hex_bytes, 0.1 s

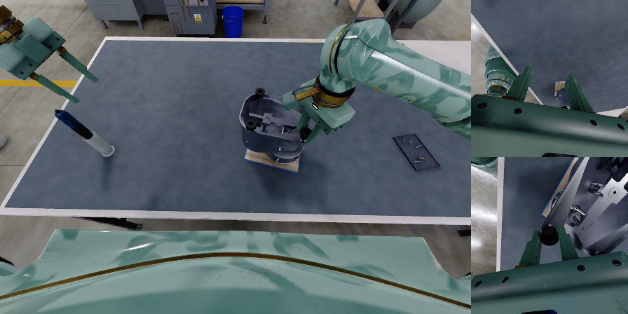R 181 377 268, 0 100 0, -48 0 88, 28. L -364 299 342, 35 94 -1, 47 -16 87, 55. Base. Head 1 62. Camera 1355, 0 89 46, 100 0 0

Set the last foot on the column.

800800800800800800FFF8A376C7F888289A9747ED800800800800800
